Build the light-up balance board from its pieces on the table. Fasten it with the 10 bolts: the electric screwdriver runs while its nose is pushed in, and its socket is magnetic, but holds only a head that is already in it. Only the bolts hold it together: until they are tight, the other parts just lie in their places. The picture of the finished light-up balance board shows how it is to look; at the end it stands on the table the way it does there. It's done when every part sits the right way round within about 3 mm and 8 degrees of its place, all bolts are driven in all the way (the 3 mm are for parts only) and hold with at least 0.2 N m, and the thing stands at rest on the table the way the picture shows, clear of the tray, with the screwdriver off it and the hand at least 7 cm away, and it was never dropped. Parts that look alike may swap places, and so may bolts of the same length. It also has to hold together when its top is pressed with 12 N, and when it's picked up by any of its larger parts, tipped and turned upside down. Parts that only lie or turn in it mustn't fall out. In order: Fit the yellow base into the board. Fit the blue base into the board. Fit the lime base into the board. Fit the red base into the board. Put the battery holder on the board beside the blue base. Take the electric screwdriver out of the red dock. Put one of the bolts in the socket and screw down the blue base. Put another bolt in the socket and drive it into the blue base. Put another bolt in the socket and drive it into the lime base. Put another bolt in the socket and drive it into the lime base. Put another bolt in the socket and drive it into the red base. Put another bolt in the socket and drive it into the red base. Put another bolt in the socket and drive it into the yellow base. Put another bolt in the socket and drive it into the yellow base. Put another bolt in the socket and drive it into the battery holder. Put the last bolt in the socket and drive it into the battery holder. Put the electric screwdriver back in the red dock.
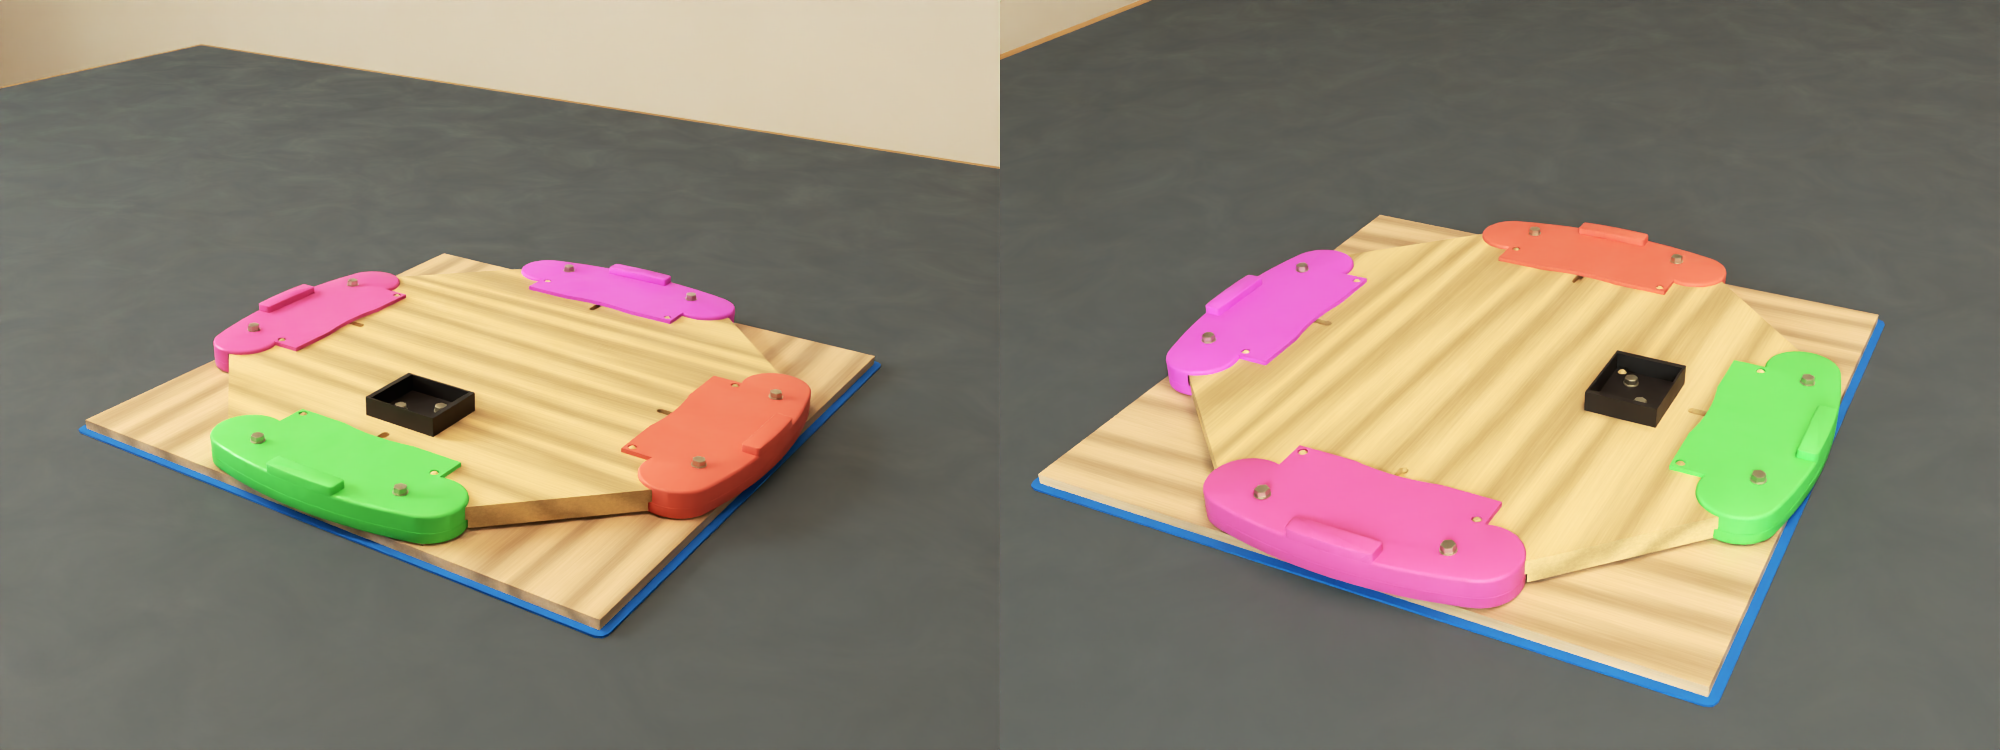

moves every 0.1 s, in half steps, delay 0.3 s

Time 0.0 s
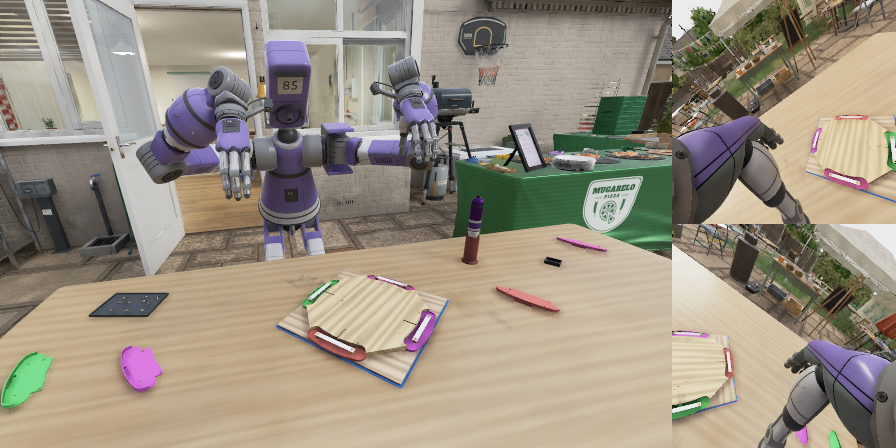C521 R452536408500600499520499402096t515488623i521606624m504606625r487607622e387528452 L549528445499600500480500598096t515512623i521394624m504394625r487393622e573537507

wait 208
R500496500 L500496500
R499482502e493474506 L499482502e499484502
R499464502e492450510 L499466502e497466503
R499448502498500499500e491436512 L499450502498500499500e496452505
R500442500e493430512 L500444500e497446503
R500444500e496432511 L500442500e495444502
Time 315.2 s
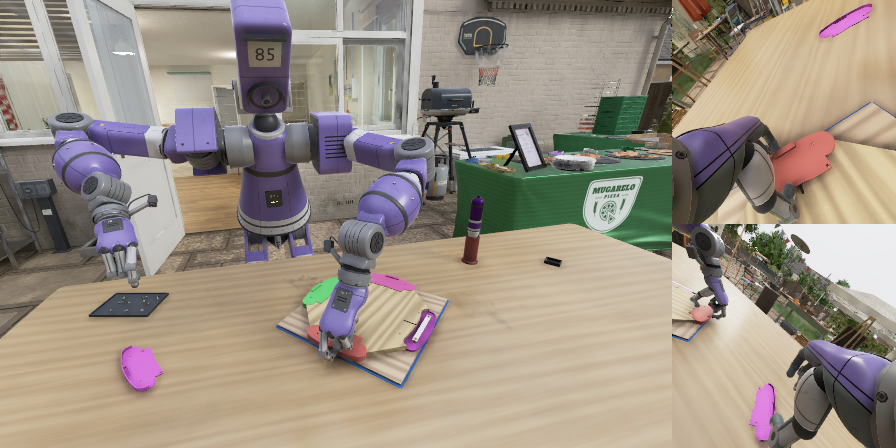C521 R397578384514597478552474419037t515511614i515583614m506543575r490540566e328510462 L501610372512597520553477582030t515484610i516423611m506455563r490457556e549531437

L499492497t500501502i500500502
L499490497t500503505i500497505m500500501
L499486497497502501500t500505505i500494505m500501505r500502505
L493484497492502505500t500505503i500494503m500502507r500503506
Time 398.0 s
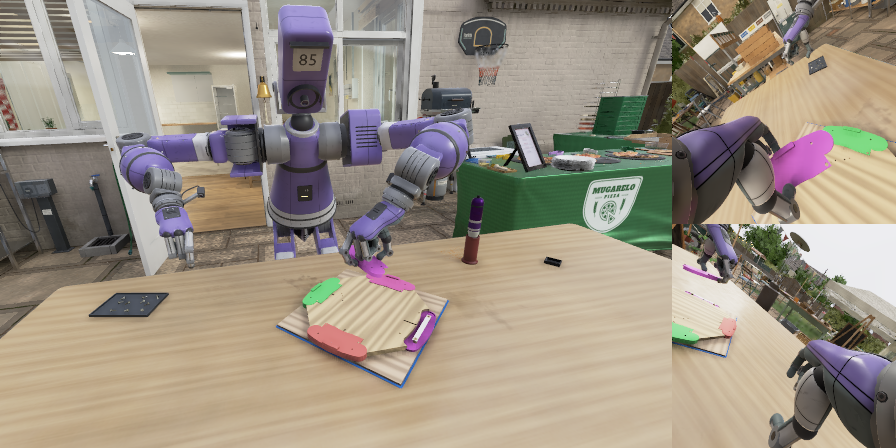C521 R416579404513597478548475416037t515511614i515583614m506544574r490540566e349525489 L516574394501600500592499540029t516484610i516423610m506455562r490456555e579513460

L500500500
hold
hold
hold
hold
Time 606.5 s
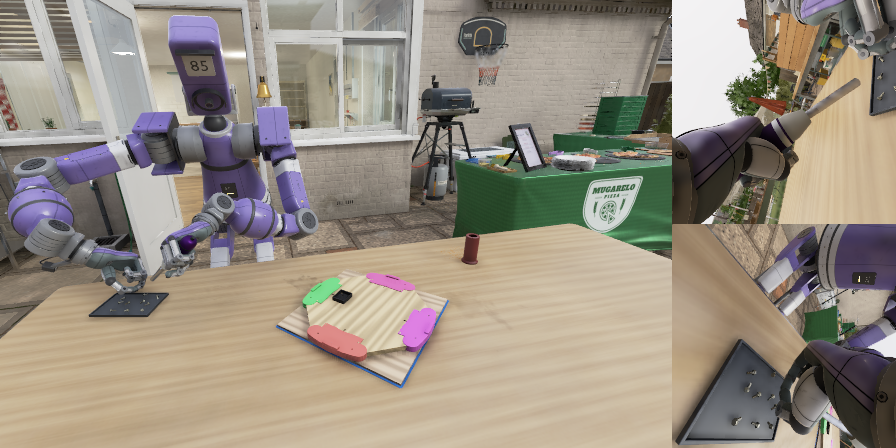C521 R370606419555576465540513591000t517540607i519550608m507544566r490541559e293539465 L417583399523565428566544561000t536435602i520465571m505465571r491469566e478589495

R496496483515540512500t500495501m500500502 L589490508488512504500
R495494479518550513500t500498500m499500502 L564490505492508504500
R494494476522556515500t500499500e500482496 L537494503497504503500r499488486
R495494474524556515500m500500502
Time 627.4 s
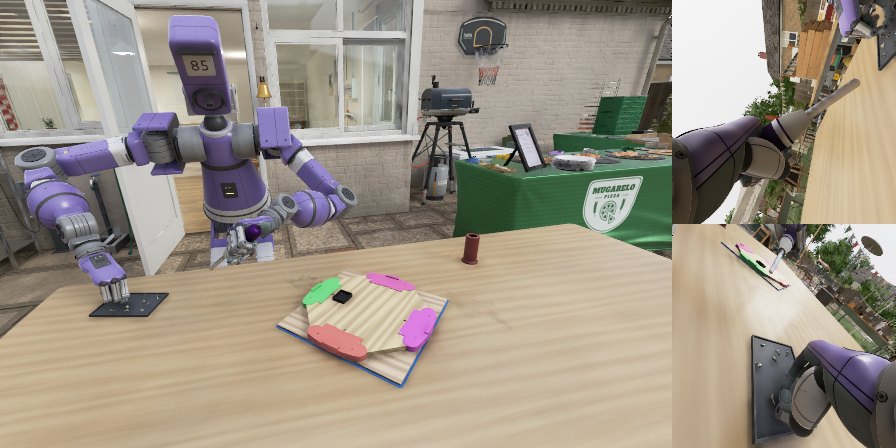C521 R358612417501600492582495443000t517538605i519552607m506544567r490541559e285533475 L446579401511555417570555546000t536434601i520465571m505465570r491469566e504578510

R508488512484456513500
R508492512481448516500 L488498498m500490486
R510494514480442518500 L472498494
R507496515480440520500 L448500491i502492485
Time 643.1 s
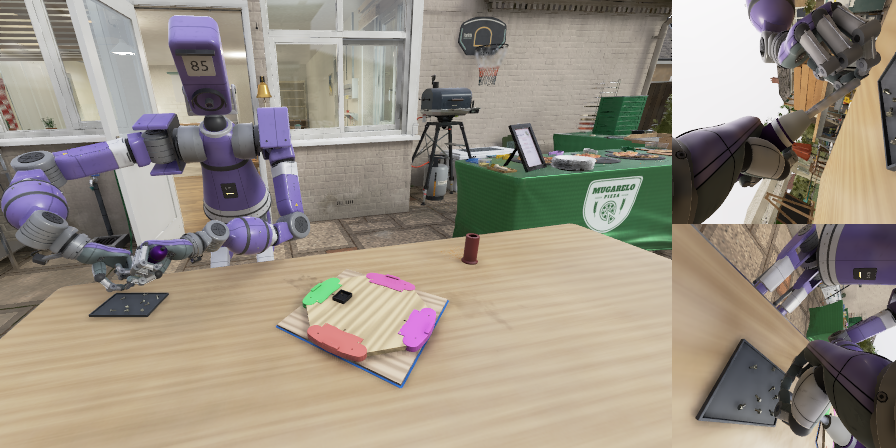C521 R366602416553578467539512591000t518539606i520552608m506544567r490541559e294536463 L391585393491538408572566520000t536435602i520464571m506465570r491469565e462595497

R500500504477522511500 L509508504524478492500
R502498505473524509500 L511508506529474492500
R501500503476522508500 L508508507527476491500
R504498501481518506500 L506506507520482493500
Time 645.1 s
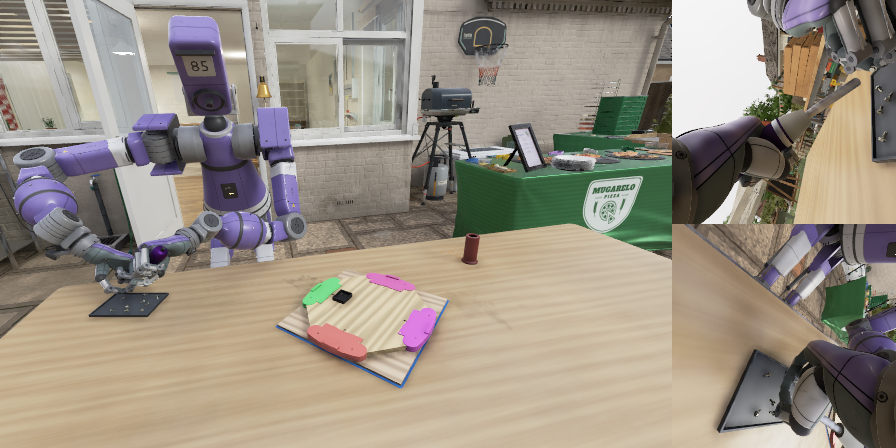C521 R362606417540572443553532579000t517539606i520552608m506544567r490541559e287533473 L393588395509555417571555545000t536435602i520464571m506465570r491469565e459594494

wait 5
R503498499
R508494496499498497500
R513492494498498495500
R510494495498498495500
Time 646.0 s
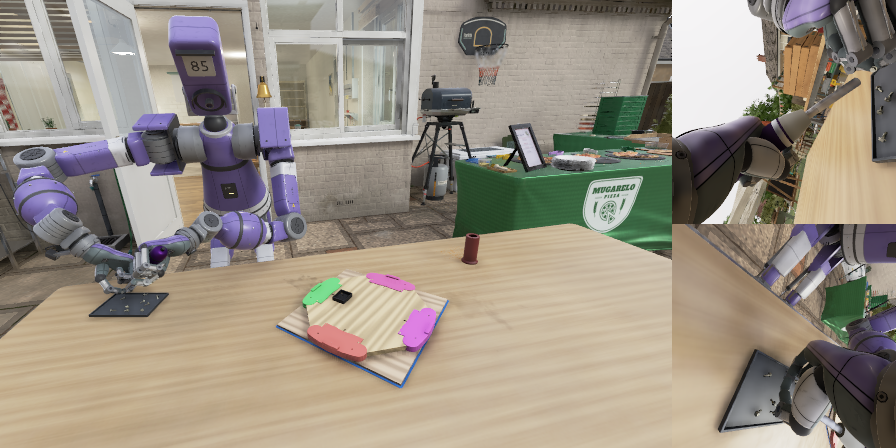C521 R362606417540572443553532579000t517539606i520552608m506544567r490541559e287533473 L393588395509555417571555545000t536435602i520464571m506465570r491469565e459594494

Li501493484
R502498501498500499500 Lt498493495m499490486
hold
hold
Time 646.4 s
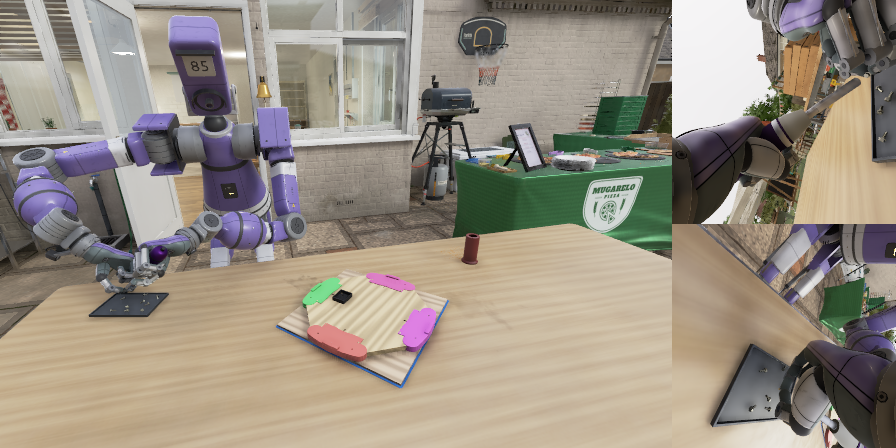C521 R364605416543570443553532579000t517539606i520552608m506544567r490541559e287533472 L394588395509555417571555545000t536435602i520464571m506465570r491469565e459594494

Lr498487489
Lm500490486
Li502493484
hold
hold
Lt497493496r499487489
hold
hold
Lt498493496
Lm501490486
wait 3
Rt501503498
hold
Lt498493496
Lm500490486
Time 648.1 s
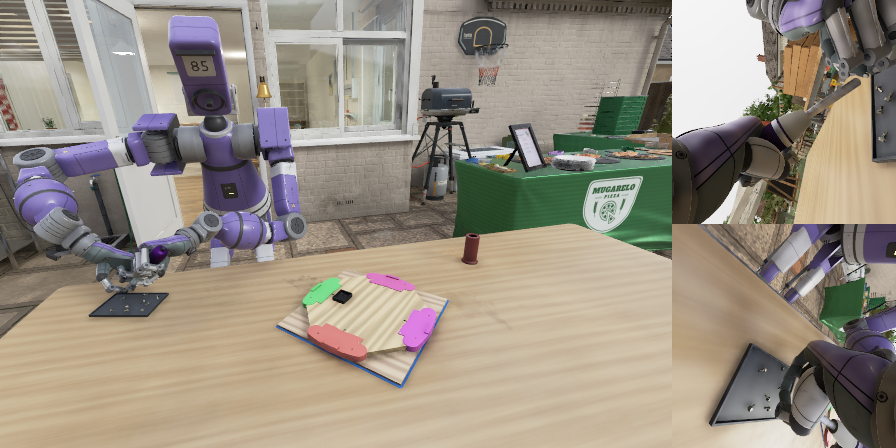C521 R364605416543570442553532579000t518539606i520552608m506544567r490541559e287533473 L393588395509555417571555545000t536435602i520464571m506465570r491469565e459594494

Li503493484
hold
hold
Lr499487489
hold
hold
hold
hold
hold
Li502493484
hold
Lt498493495m499490486
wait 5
Lm500490486
hold
Rt500502499
hold
hold
hold
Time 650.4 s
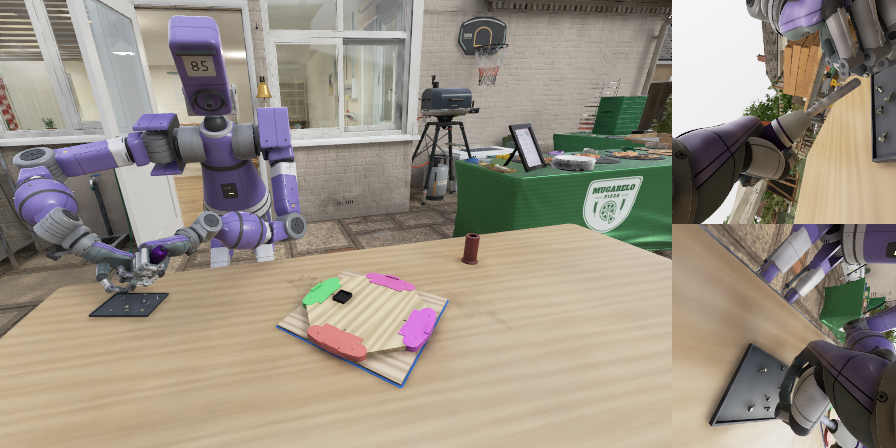C521 R364605416543570443553532579000t518539606i520552608m506544567r490541559e287533473 L393588395509555417571555545000t536435602i520464571m505465570r491469565e459594494

hold
Lt497493496
hold
Lm501490486
hold
R504496501497498497500
R508490501493496491500
R510490502492494486500
R508492501492494486500
R504496500495496492500 Li501493485
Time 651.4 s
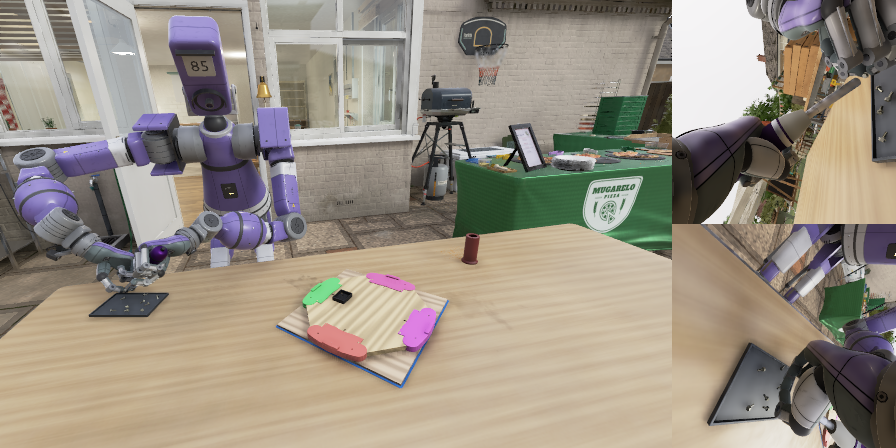C521 R365604416546567442553533579000t518539606i520552608m506544567r490541559e286533473 L394588395509555417571555545000t536435602i520464571m506465570r491469565e459594494

R503496499 Lm500490486
R503496499
R504496500
Lt498494496
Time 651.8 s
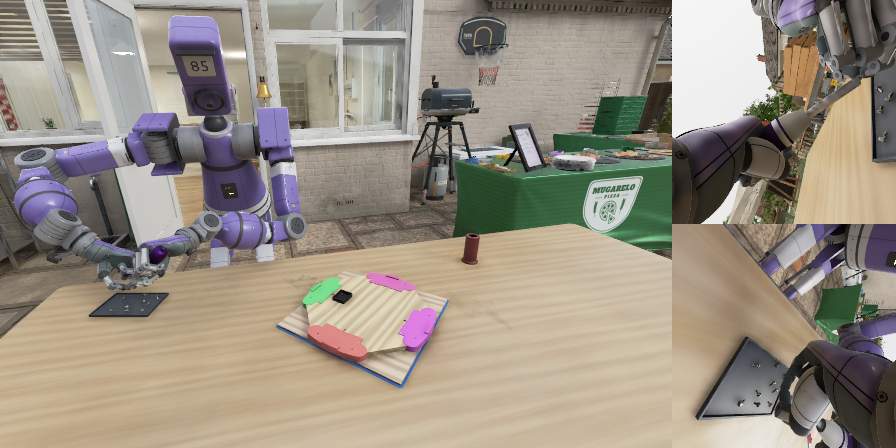C521 R366603416552562441552532579000t518539606i520552608m506544567r490541559e286534474 L393588395509555417571555545000t536435602i519464571m506465570r491469565e459594494

R503498499
R503498497501502503500
R503498497504504506500 Li502493484
R504496500507504509500 Lm499490486
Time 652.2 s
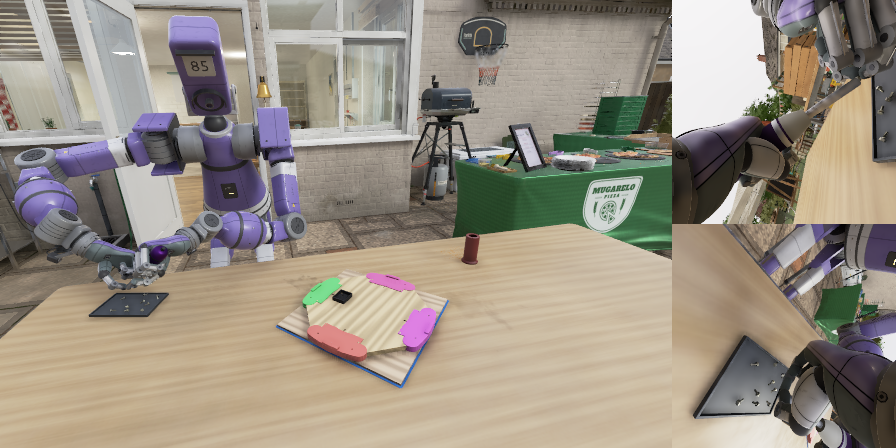C521 R367602416552562441552532579000t518539606i520552608m506544567r490541559e286534474 L394587394509556417571555545000t536435602i519464571m506465570r491469565e459594494

R504496500507504511500
R504496500507504511500
R503496499507504511500
R502498501498510510500 L501502503508492496500e494496493
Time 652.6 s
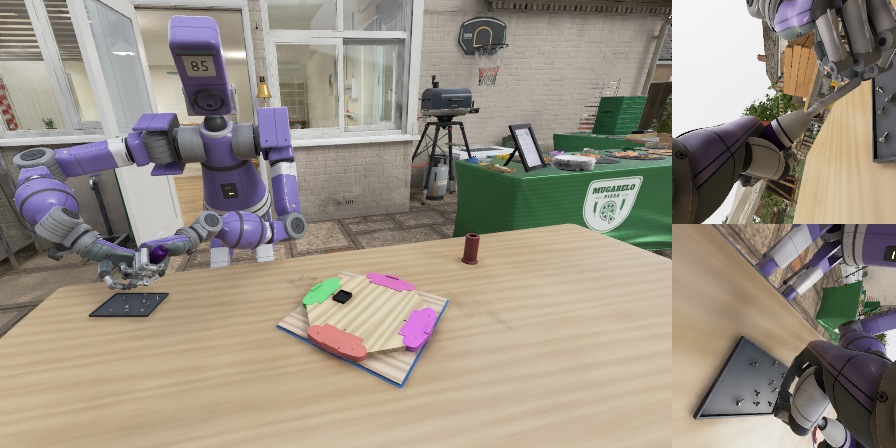C521 R367602416546567442553532579000t519539606i520552608m506544567r490541559e287533472 L394587394509556418571555545000t536435602i519464571m505465570r491469565e459594494

R502500501486518510500 L505506504518484492500
R502500501475522510500 L507506509525478490500m500489487
R503500503473524509500 L508506512528474489500t498493496
R503498503478518507500 L505504510521480491500r498487490
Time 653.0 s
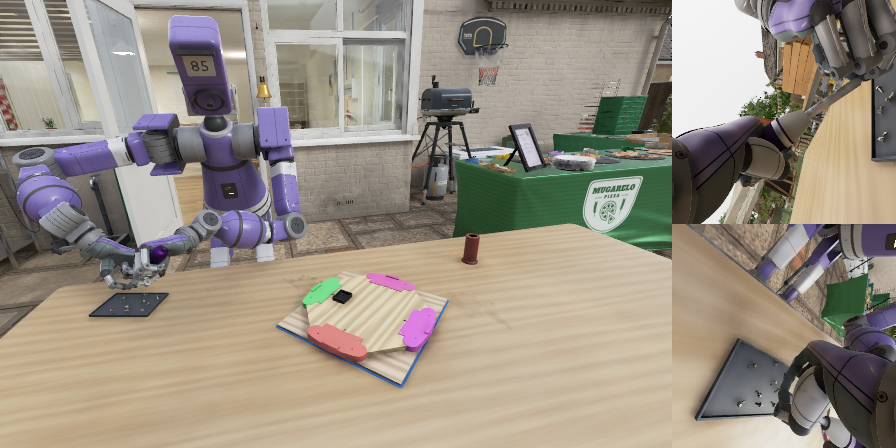C521 R367602416537569437556537574000t519539606i520552608m506544567r490541559e287532472 L394588395514560421570551551000t536435602i519464571m505465570r491469565e458593492

L502502507510490495500m501490486
R501498498505496498500e503492493 L497500501496504500500i503493485
R499500497519484494500 L491496495483516506500
R498500495527476491500 L488492491473524509500
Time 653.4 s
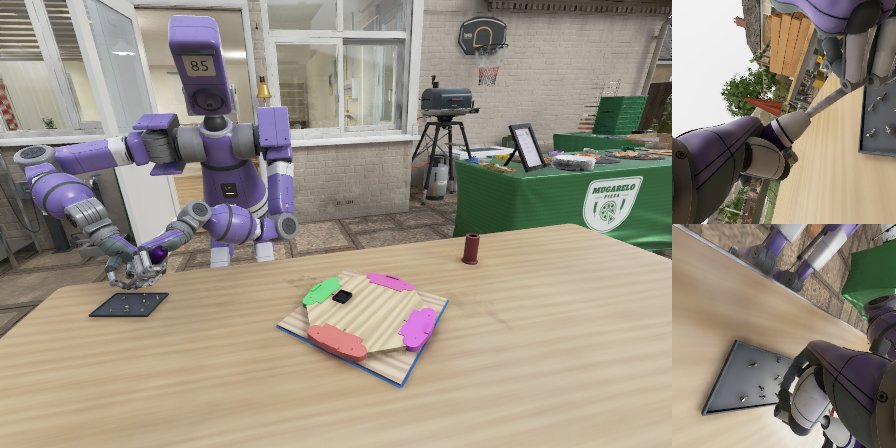C521 R367602416526560424562550560000t519539606i520552608m506544567r490541559e286532475 L396590397526569433565539565000t536435602i519464571m505465571r491469565e452593490

R499498497529472490500 L488490493471526510500t498497498
R500498496530472488500 L489490494469526510500t498499500
R500498496530472488500 L488488493471528510500i502493484r499487489
R500498496530472488500 L488488493471528510500t498499499
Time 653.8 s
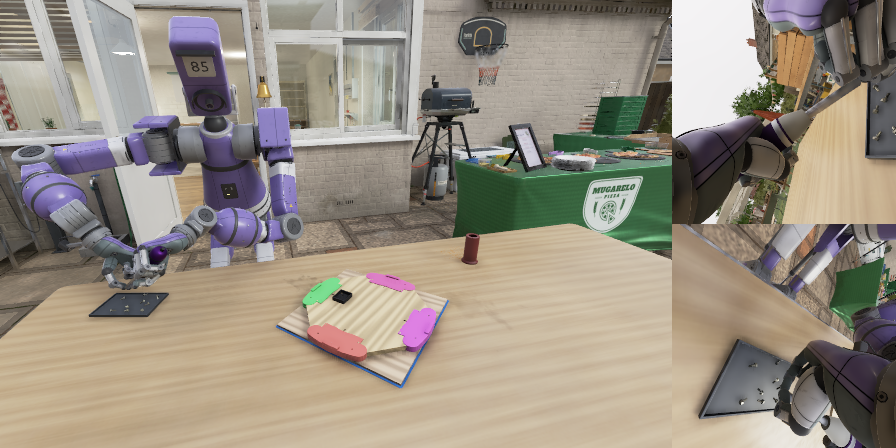C521 R367602416538569439555536576000t519539606i520551608m506544567r490541559e287531471 L394588395512558420570552549000t536435602i520464571m506465571r491469565e458594493

R500496496532470489500 L489488494470528512500
R501498498524478492500 L493492497478520509500
hold
R500498500496504500500 L501498503503498497500
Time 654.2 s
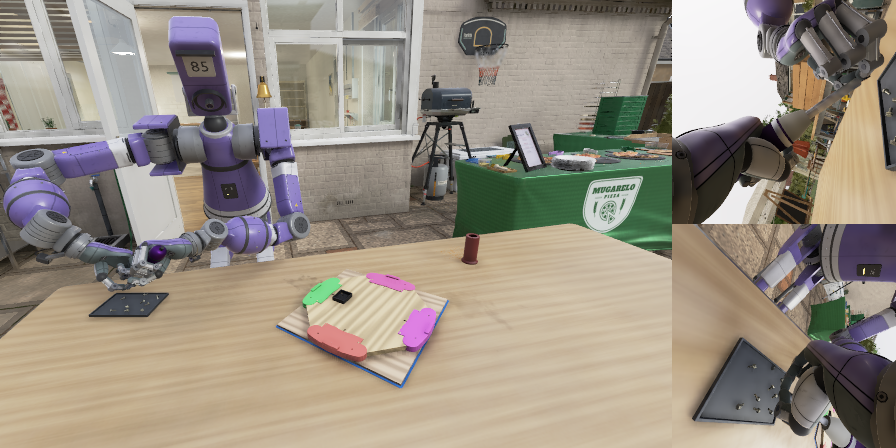C521 R367602416554576464540514590000t518539606i520552608m506544567r490541559e293534464 L391585393493540408572565522000t536437603i520464571m506465570r491469565e462595496

R501498503483514504500 L507504505517486494500m500490485
R500500504476522508500 L509508505525478490500
R500500504473524509500 L508508507527476491500
R501498503478522509500 L508506507524480492500e493490485
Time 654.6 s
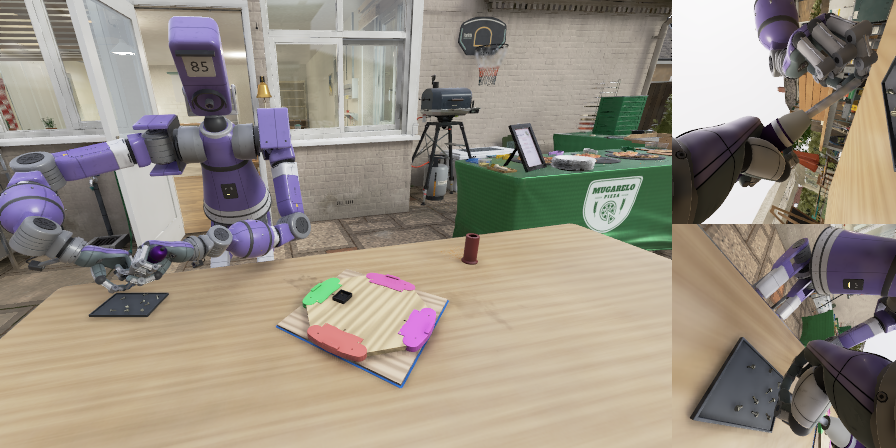C521 R367602416555577467539512591000t518539606i520551608m506544567r490541559e294535462 L391585393491538408572566520000t536437602i520464571m506465570r491469565e462595496

R504496501483516506500 L507504505519486494500
L503502503512492496500
R502500501497502501500 Li501492485m499490486
R497500501
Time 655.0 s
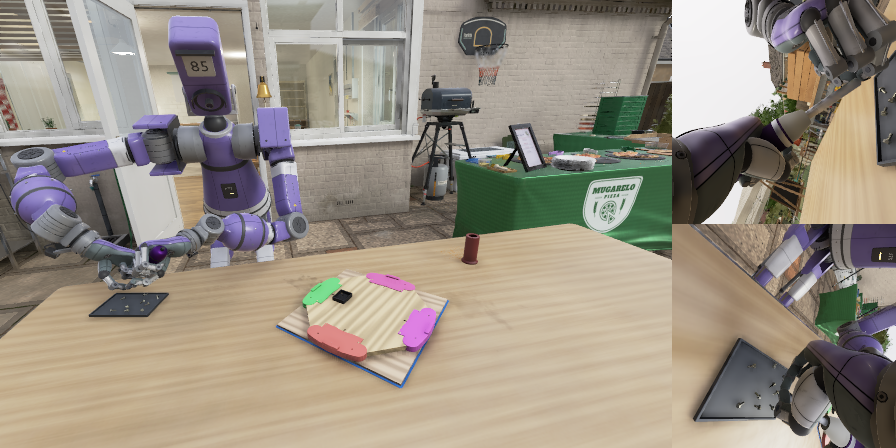C521 R367602416542571444552531580000t519539606i520551608m506544567r490541559e288532470 L393587394508554416571556543000t536437602i520465571m506465570r491469565e461593493

R495502502
R492506504
R488510504t499502499
R485514505
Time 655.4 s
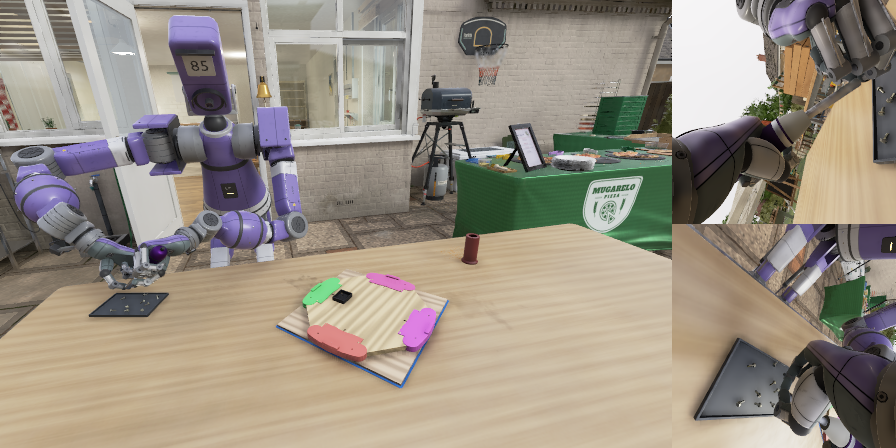C521 R367602416542571443553532579000t519539606i520551608m506544567r490541559e288532471 L393587395509556418571555545000t536437602i520465571m505465570r491469565e460593493

R483514504 Lm500490486
R488512504t500503499
R490512503i500498499 Lr499487490
R494508504
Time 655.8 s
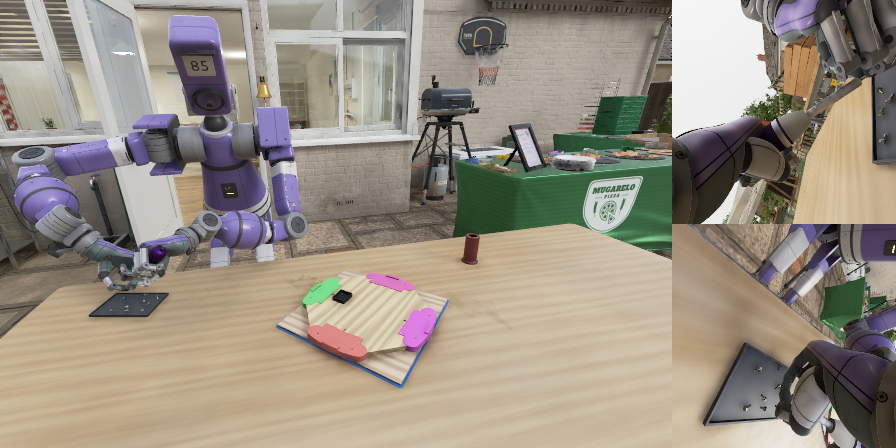C521 R365604417542571443553532579000t517540606i520550607m506544567r490541559e287532472 L393588395509556418571555545000t536437602i520465571m505465570r491469565e460593493

R497504503
hold
Lm501490486
Li502492485
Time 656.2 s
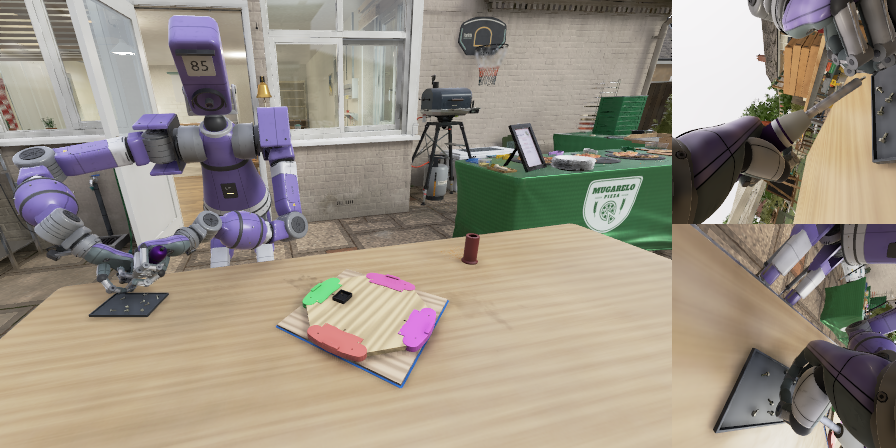C521 R363606417542571443553532579000t517540606i520550607m506544567r490541559e287532473 L393587395509556417571554545000t535437602i520465571m505465570r491469565e460593493

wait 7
Lm500490485
hold
hold
Lr500487489
hold
hold
Lm499490486
hold
hold
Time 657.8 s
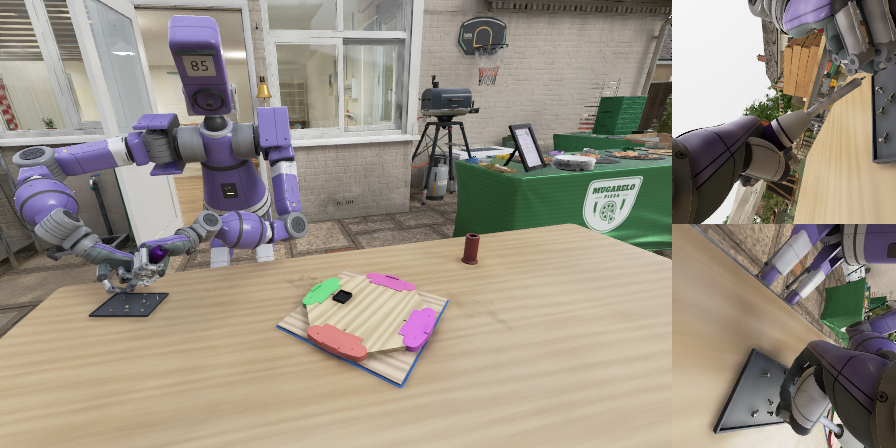C521 R363606417542571443553532579000t517540606i520550607m506544567r490541559e287532473 L393587395509556417571555545000t536437602i520465571m505465570r492469565e460593493

Lr499487490
hold
Lr498487490
hold
Lm500490486
hold
hold
hold
Li501492486
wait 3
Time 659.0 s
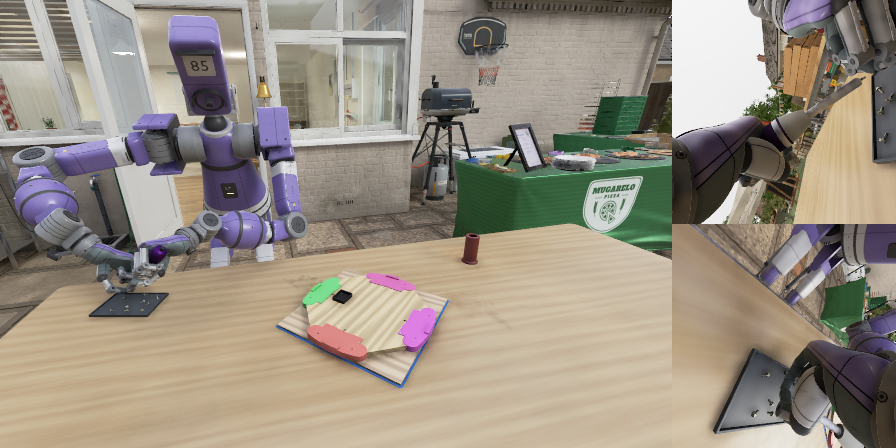C521 R363606417542571443553532579000t517540606i520550607m506544567r490541559e287532473 L393587395509556417571555545000t536437602i520464571m505465570r491469565e460593493

Lt499497499m501490486
hold
Lt498496499r499487489
L504496500
L509490499t498496498
L518482496501500498500t499497498
L533472493501498496500t499498498
L554464493500496494500
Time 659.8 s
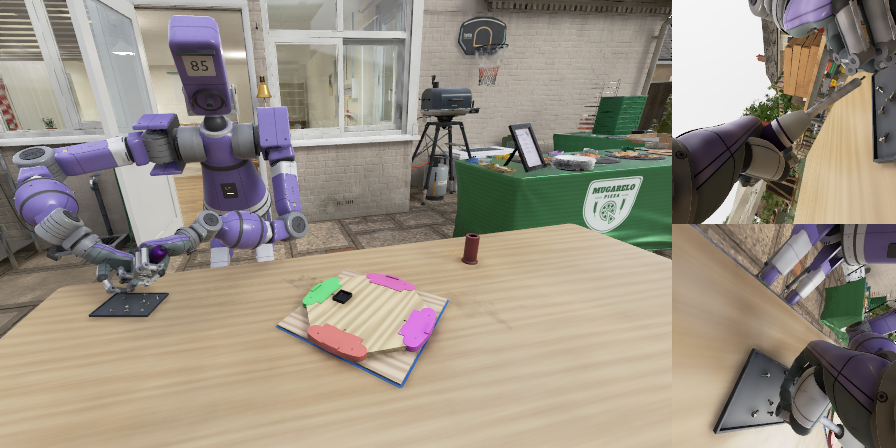C521 R363606417542571443553532579000t517540606i520550607m506544567r490541559e287532473 L394587394509556417571554545000t535437603i519464571m506465570r491469565e460593493

L574460498499494487500t498497498m500490486
L587460501497494480500
L590460504498492478500
L592462505498490476500
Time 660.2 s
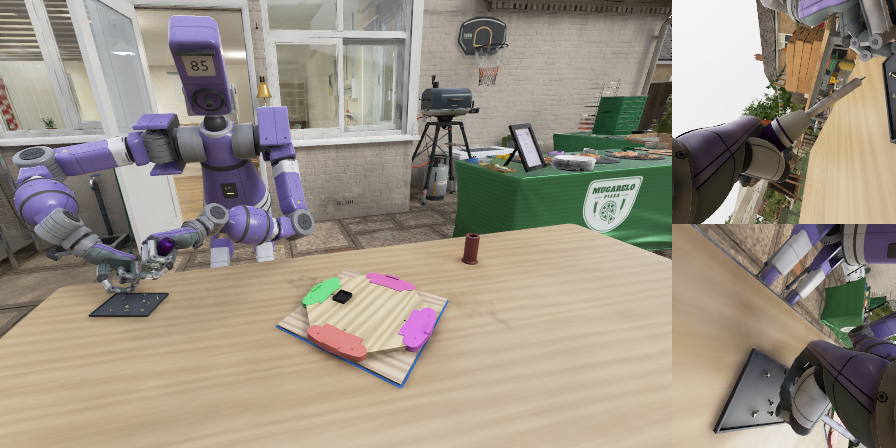C521 R363606417542571443553532579000t517540606i520550607m506544567r490541559e287532473 L404580393514554417573551546000t536437602i519464571m506465570r491469565e469590490

L594466505496490475500t499498499i502492485
L599470503497490473500e576462509
L603478504497490473500
L603478504497490473500
